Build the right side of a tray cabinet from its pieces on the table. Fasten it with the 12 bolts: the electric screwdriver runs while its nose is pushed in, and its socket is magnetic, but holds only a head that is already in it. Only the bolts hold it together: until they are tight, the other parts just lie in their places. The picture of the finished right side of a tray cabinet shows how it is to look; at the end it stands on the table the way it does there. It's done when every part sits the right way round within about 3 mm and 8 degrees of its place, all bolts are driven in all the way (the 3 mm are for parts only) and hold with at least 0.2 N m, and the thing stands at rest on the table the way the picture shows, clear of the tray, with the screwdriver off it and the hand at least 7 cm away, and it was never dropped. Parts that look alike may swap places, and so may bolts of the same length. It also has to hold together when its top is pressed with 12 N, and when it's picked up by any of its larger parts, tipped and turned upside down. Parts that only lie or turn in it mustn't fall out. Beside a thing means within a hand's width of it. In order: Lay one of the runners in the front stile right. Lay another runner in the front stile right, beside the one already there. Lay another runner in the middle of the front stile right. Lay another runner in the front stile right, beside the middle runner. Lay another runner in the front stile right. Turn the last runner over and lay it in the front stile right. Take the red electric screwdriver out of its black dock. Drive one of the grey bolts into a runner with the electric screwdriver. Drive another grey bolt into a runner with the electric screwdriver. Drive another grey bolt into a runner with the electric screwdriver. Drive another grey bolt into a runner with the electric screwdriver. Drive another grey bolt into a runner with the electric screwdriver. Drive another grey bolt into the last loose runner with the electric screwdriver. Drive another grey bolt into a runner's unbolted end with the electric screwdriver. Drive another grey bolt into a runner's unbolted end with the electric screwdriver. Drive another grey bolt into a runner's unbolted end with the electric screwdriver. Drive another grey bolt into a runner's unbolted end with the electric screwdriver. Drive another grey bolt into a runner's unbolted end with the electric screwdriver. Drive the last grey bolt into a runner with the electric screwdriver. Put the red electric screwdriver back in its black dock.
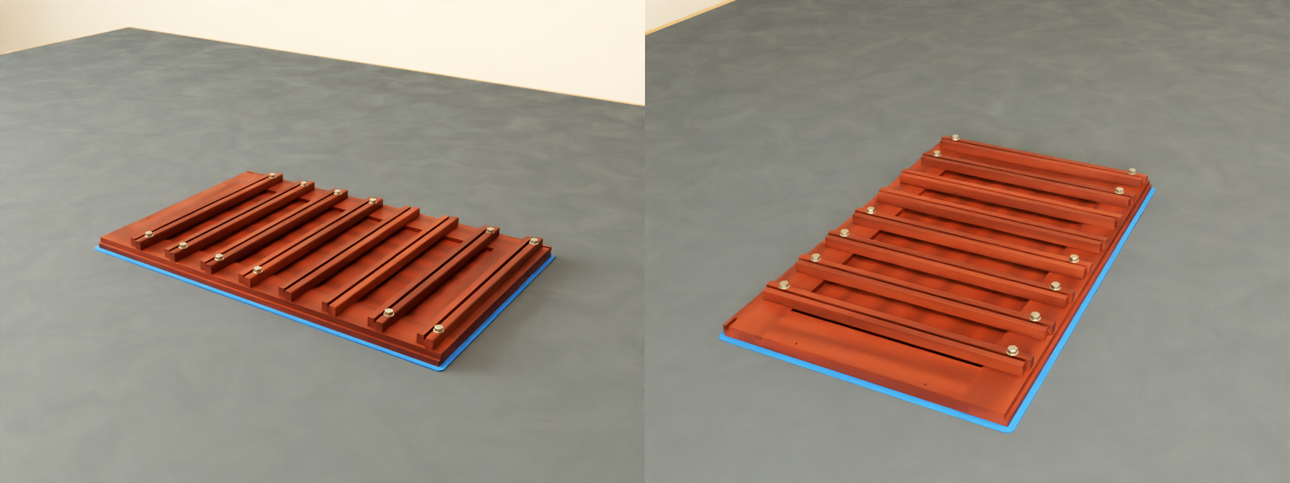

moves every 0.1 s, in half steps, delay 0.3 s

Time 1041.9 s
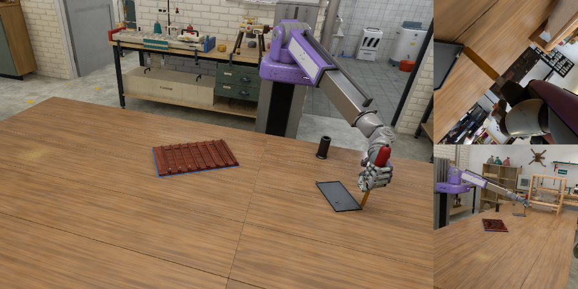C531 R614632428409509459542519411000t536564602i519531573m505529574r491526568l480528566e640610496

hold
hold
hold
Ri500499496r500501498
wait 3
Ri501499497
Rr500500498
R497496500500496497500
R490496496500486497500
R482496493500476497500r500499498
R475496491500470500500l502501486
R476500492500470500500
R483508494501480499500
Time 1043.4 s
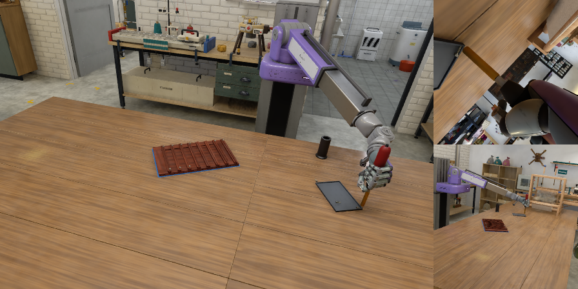C531 R613632427412510454547519414000t536564602i519531573m505529574r492527568l480528566e635610497

R493510498500490497500
R503506503
R507500504
R507494502501500499500
R506490500
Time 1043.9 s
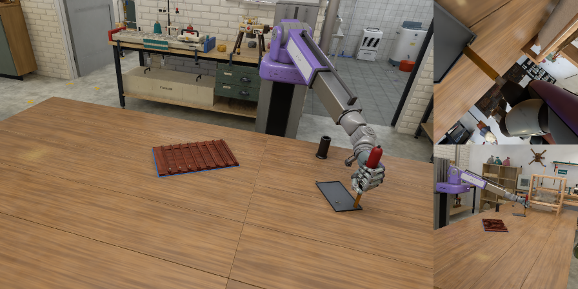C531 R610633425421510440561519423000t536564602i519531573m505529574r492526568l480528566e627611499

R506486503
R507486504t498502499
R511486503
R513488502t497503499r500500498
R514492500
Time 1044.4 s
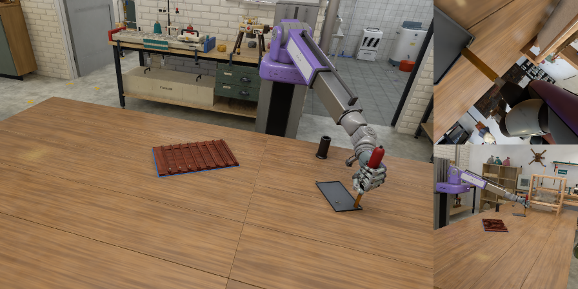C531 R611632425421509439561520423000t536564602i519531574m505529574r492526568l480528566e628610499

R511494500
R507494499t497504498
R501494501t498503499
R499492501t499501499
R499490501
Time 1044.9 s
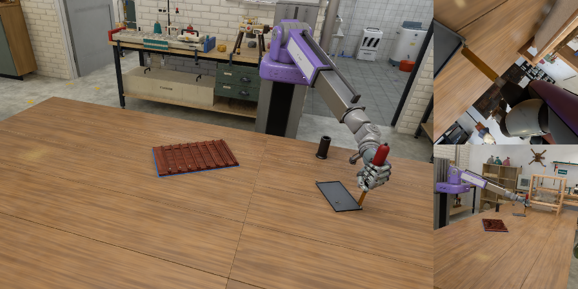C531 R614631425421510439561520424000t535564602i519531574m505529574r492526568l480528566e631609499

R501490499
R503492497l503502486
hold
hold
Rl502501486
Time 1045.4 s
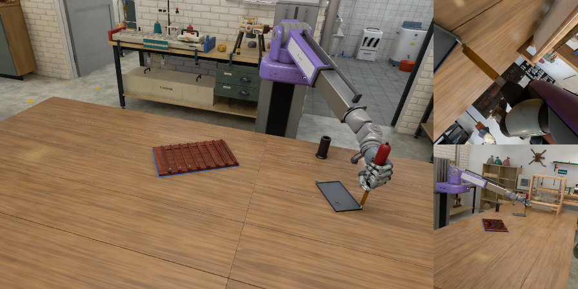C531 R615630424421510439561519423000t535564602i519531574m505529574r492526568l480528566e631608498

Ri502499496
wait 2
Rl502501486
hold
Rr500501498
Ri501500496
hold
R500496503500498500500
R503496503501490499500
R504496501501480499500i500499496r499500498
R506494500500476497500
R504496501499476499500l501501486
R501498501500484500500r500499498
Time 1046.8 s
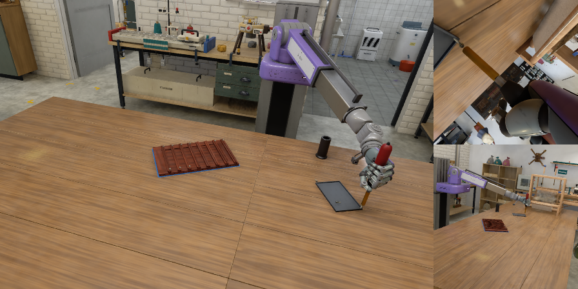C531 R616629424422510438563519425000t536564602i519532573m505529574r492527568l480528566e631608499

hold
Ri501499497
hold
Rl502501486
hold
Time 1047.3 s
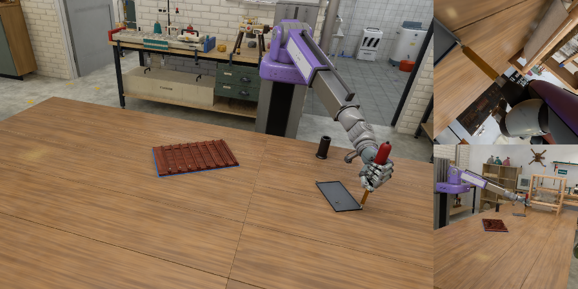C531 R617629423433509427574519435000t536564602i519532573m505529574r491526568l480528566e625608501

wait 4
Rr500500498
hold
R500498503
hold
R500500503
R500500503l503502486
R500500503
R500500503
R500500503l502501486
R499500501
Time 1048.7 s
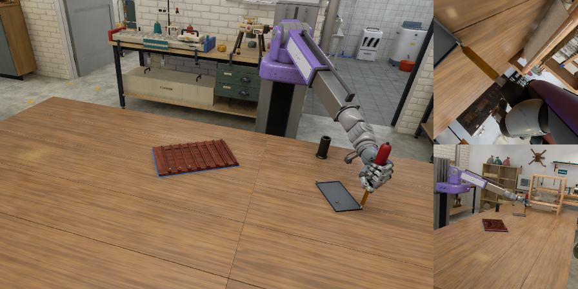C531 R617630423433509427573519435000t536564602i519532573m505529574r492526568l481528566e625609501

R499500501
R500502503l502501486
R500500503
Rl502501486
hold
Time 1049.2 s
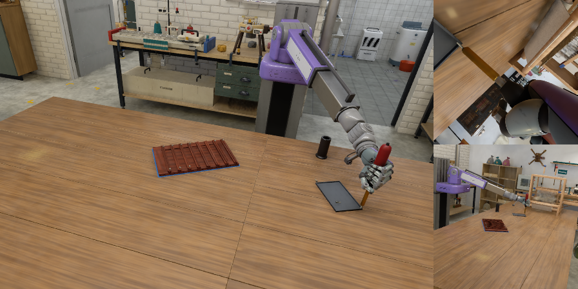C531 R617631423433509427573519435000t536564602i519532574m505529574r492526568l480528566e625609501

hold
Ri501498497
hold
hold
hold
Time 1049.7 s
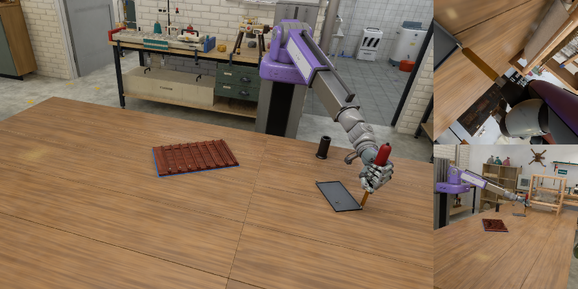C531 R617631423433510427574519435000t536564602i519531574m505529574r492526568l480528566e625609501

Ri501499496
hold
hold
hold
Ri501500496
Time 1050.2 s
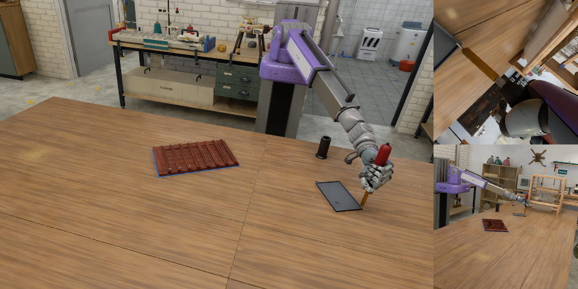C531 R618631423433510427574519435000t536564602i519531574m505529574r492526568l480528566e625609501

R499494501
R499488501
R499486499r500501498
R499488496
R499492496
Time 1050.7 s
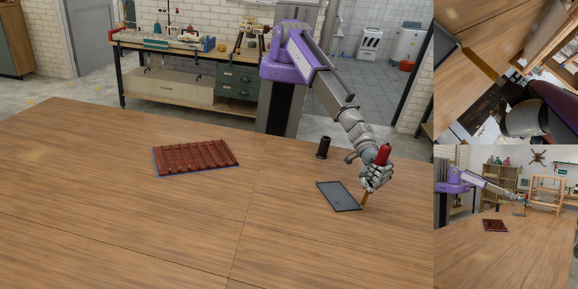C531 R618630423433510427574519435000t536564602i519531573m505529574r492526568l480528566e625608501

hold
Rr500500498
R497496503
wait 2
Rr500499498
hold
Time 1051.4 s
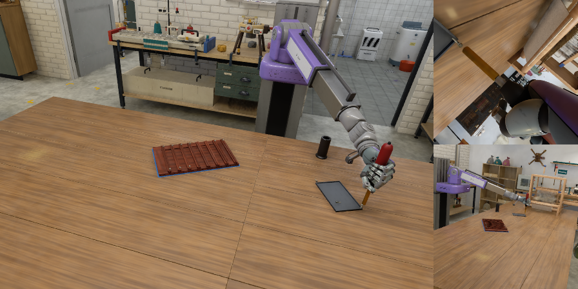C531 R617629422433509427573519435000t536564602i519532573m505529574r492526568l480528566e625608500

Ri501499497
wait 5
R499496504
R498498507
R498498507
R497500508
hold
hold
hold
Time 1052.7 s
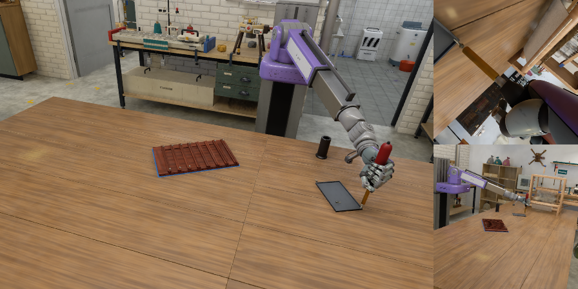C531 R617629423433509427574519435000t536564602i519531574m505529574r492526568l480528566e625608501

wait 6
Rl502501487
hold
hold
R500498503
R500500503
Rr499500498
R500500503
R500500503
R500500503
R497500503
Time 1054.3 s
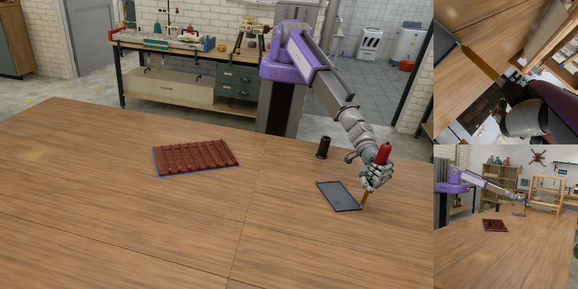C531 R617630423433509427573519435000t536564602i519531574m505529574r491526568l480528566e625608501

R497500503
R499502501r500500498
hold
R500500503501500499500
hold
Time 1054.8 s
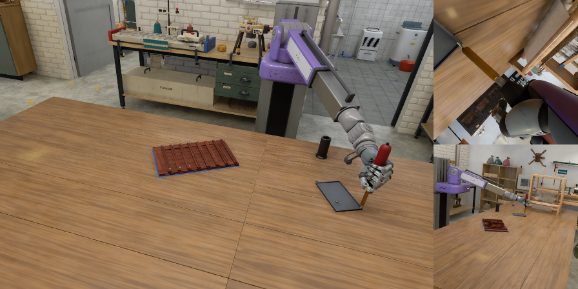C531 R617631423433509427573519435000t536564602i519531574m505529574r491526568l480528566e625609501

hold
hold
Rr501500498
hold
hold
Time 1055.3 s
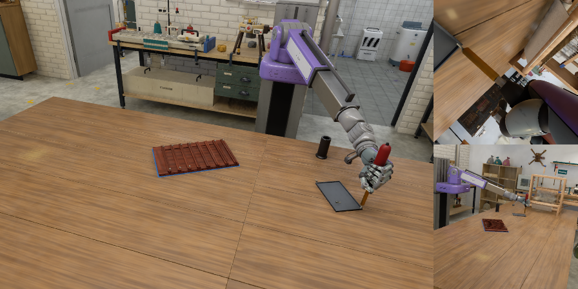C531 R617631423433510427574519435000t536564602i519531574m505529574r491526568l480528566e625609501

hold
hold
hold
R499498501
R499492501
R500486500i501500496r500500498
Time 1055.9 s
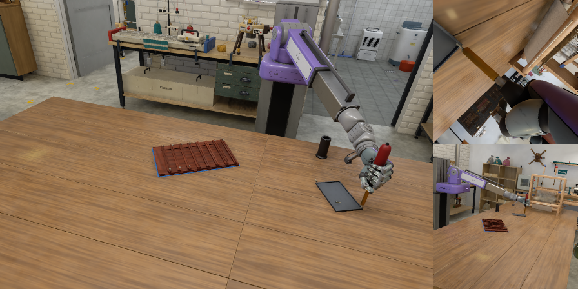C531 R617631423433510427574519435000t536564602i519531574m505529574r492526568l480528566e625609501

R500486497
R499488496r499500498
hold
hold
R500496503i501499496
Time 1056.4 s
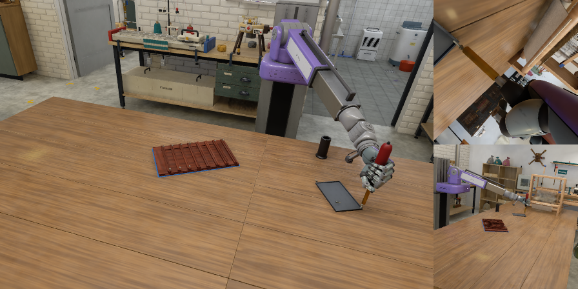C531 R618629422433510427574519435000t536564602i519532573m505529574r492526568l480528566e625607500

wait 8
Ri500498497
hold
hold
hold
hold
R497498503
R497498506
R496498507i501499497
R496498507
Rr500500498
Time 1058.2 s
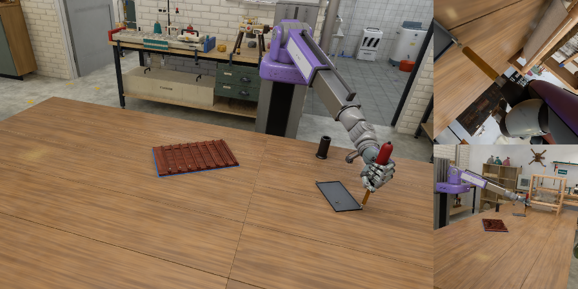C531 R618629422433510427574519435000t536564602i519531574m505529574r491526568l480528566e626607500

R497498503
Ri501500496
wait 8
Ri502499497
R497498503
R499500501l501501487
R500500503
R500500503
R500500503i501499497
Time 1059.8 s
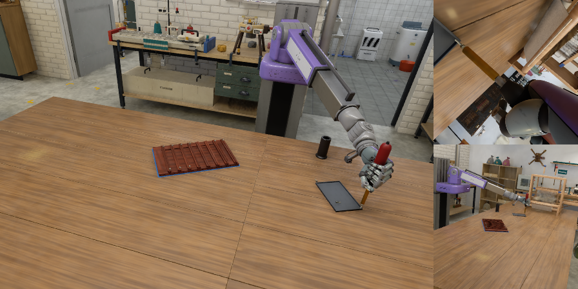C531 R617630423433510427574519435000t536564602i520531574m505529574r492526568l480528566e625608501

R499500501
R499500501l502501486
R500500503
R500502503
Ri500499497
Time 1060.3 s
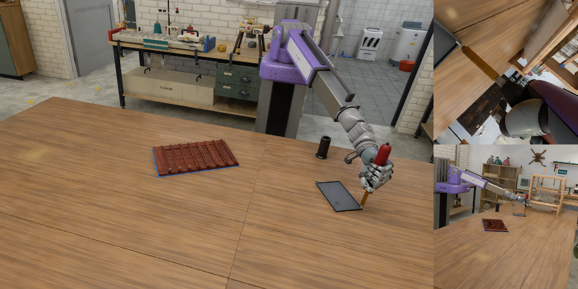C531 R617630423433510427574519435000t536564602i520531574m505529574r492526568l480528566e625609501

R499502501
hold
hold
R499500504
hold
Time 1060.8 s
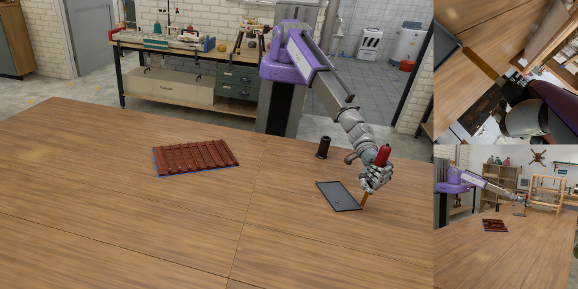C531 R617631423433510427574519435000t536564602i519531574m505529574r492526568l480528566e625609500

Ri501500496
hold
hold
hold
hold
hold
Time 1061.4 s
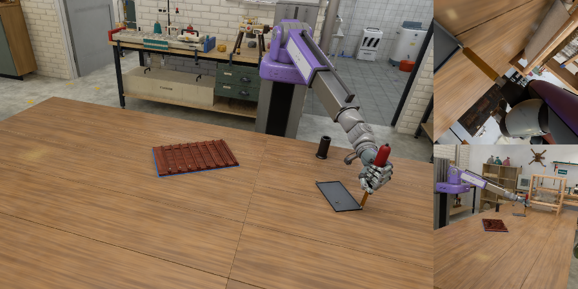C531 R617631423433510427574519435000t536564602i519532573m505529574r492526568l480528566e625609501

Ri501499497
R499498501
R500494503
R501488501
R500486500
R499486496
Rr501500498
Rl503501486
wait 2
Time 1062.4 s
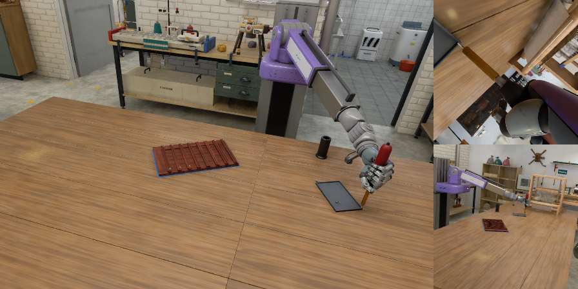C531 R617630422433510427574520435000t536564602i519532574m505529574r492526568l480528566e625608500

hold
Rr499500498l502501486
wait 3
Rl501501486
hold
R497490503
R493482501
R473474501501506499500l502501486
R450470501500512500500
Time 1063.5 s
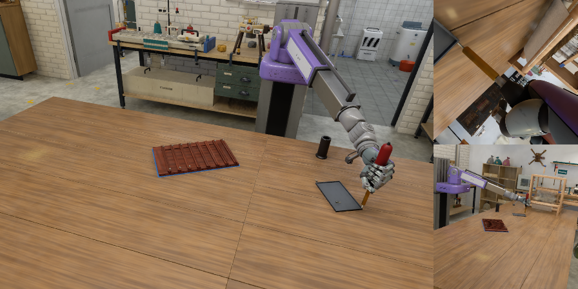C531 R617630422433510427574519435000t536564602i519532574m505529574r492526568l480528566e625608500

R425472503500518500500i501498496
R407476507500522500500
R398482509500524497500
R395484509500526497500
R394482511500526500500
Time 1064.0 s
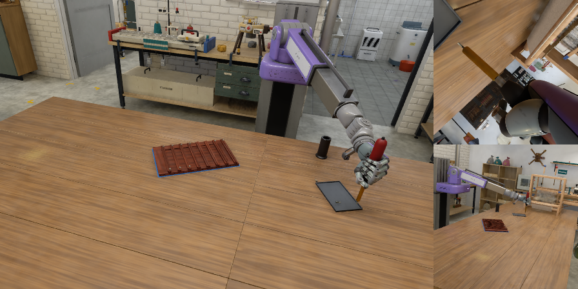C531 R609625422428509431569519430000t536564602i519531573m505529574r492526568l480528566e621604499

R392480515500526500500
R392482518500528500500
R394486519501528499500i501499497
R395490524501528499500
R392490529500528500500
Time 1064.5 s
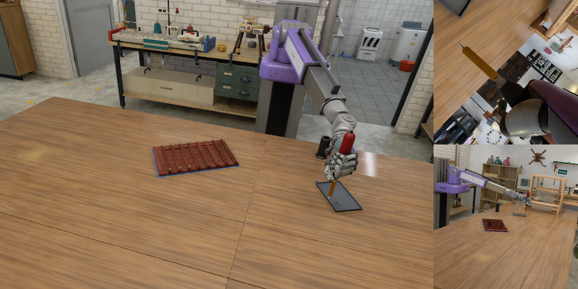C531 R582621425415510448553519417000t536564602i519531573m505529574r492526568l480528566e608600498

R395488532500528500500
R399484534500528500500
R400484538500528500500i501500497
R397488543500528500500
R400494546500528500500
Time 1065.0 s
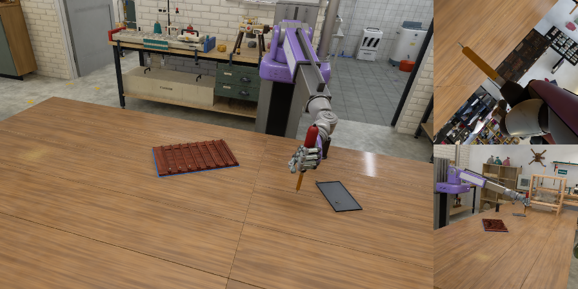C531 R556619432405509469532519407000t536564602i519531574m505529574r492526568l480528566e594599497

R404498548499528499500
R410498551499528499500
R411496555500528500500r500499499
R410498556501528499500
R410502556501528499500
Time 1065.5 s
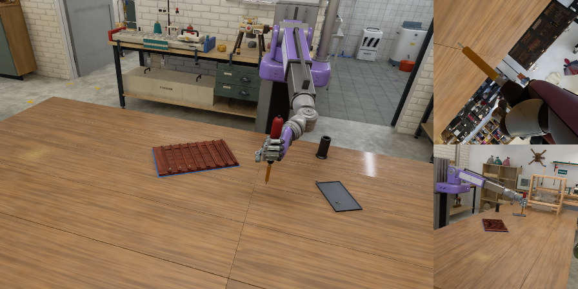C531 R529617444401509494508519402000t536564602i519532574m505529574r492526568l480528566e577598498

R411504561499528499500
R418502565500528500500
R420502569500530500500
R418504573500530500500i501499496r499500498
R418506573499530499500
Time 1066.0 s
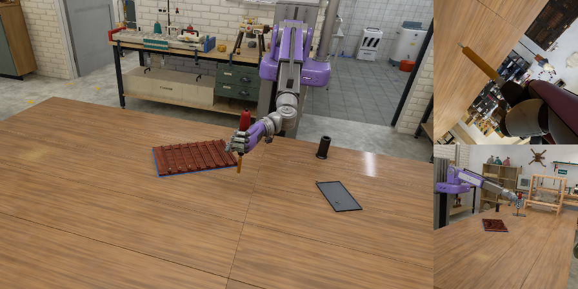C531 R507618459402509517485519403000t536564602i519532574m505529574r492526569l480528566e564598501

R421506576499530499500
R429510571500530500500
R439514567500526500500r500501498
R457518550499518499500
R474520533499512499500
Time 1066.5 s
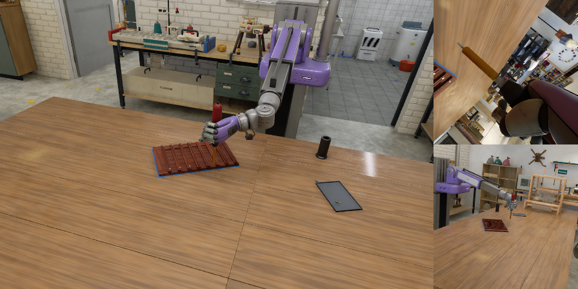C531 R489619476408509539463518409000t536564602i519531573m505529574r491526568l480528566e552600505

R491518514
R497512506l503501486
R500506503
Rr500500498
hold
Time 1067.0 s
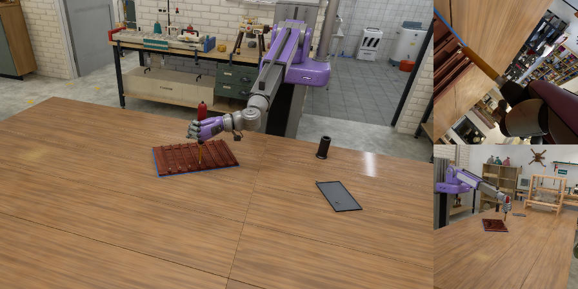C531 R479624487415509552451518415000t536564602i519531573m505529574r491526568l480528566e544604507

Rl502501486
hold
hold
Rr500499498
hold
Ri501499497
Rl501501486
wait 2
Rl502501486
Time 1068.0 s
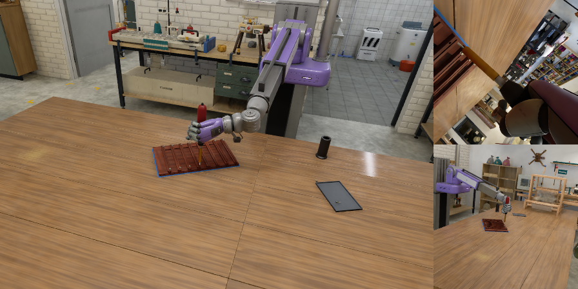C531 R479625487415509552450518415000t536564602i519531574m505529574r492526568l480528566e544605507

R501492501r500500498
R503484500
R510472502499500493500
R521462505500500489500
R542456506505498482500
R561458508506498477500
R571464510508500473500
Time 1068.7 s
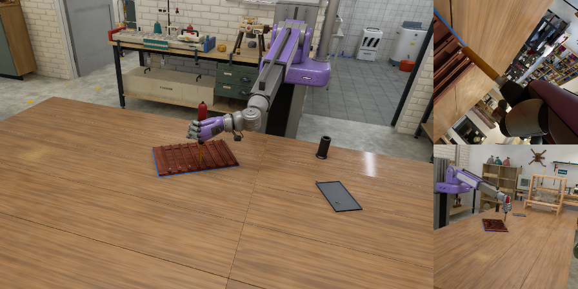C531 R480622487415511552451520415000t536564602i519531574m505529574r492526568l480528566e545600507

R569472514508502473500
R568484518509502475500
R565490521509502475500
R553496518507502479500
R537498515505502485500
